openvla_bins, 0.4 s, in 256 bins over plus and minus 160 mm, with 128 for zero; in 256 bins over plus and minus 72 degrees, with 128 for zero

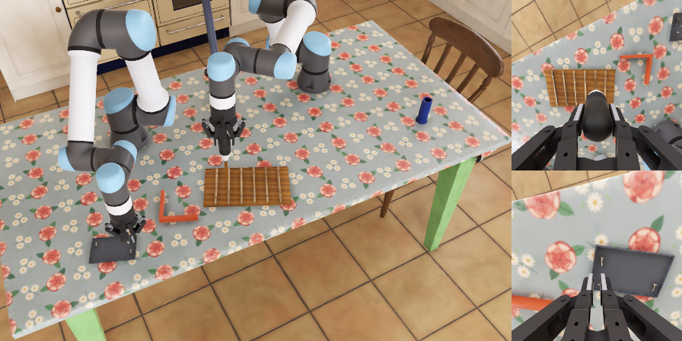R -403 210 1617, 2 70 71, -97 18 -15, 9. L -99 -95 1585, -1 70 71, -100 1 -3, 36. Camera 2151, -1 -68 -73

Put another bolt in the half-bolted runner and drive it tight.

124 141 135 129 131 131 28 128 128 128 128 128 128 81
